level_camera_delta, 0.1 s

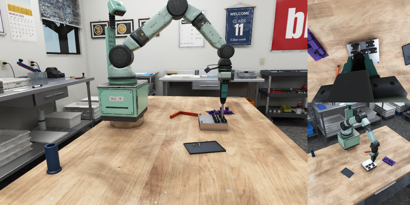R 365 203 1058, 0 100 0, -16 0 -99, 33. Camera 372, 0 22 98, 100 2 0

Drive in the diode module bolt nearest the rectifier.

R499506500500500500467
